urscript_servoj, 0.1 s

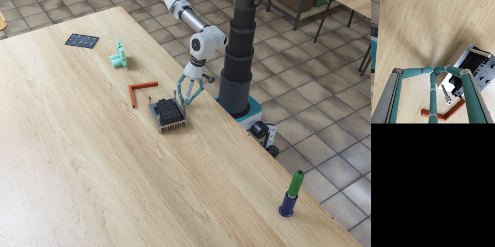R joints 50 -2 -98 87 37 -87 106, 438 188 27, 22 -5 -97, 96 -17 23, 6, tips 0 -10 198, 8 5 198, -8 5 198. Torso joints 483. Base. Camera 1089 1191 1141, -38 -58 -72, -84 54 1
servoj([0.8705, -0.0394, -1.7179, 1.5112, 0.6508, -1.5172, 1.8502])
rq_move(246)
set_thumb([0.000, -0.010, 0.198])
set_index([0.008, 0.005, 0.198])
set_middle([-0.008, 0.005, 0.198])
set_torso([0.483])
set_base([0.000, 0.000, 0.0000])

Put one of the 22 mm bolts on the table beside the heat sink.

servoj([0.8642, -0.0399, -1.7347, 1.4767, 0.6429, -1.4759, 1.8448])
rq_move(255)
set_thumb([0.000, -0.007, 0.197])
set_index([0.005, 0.003, 0.197])
set_middle([-0.005, 0.002, 0.197])
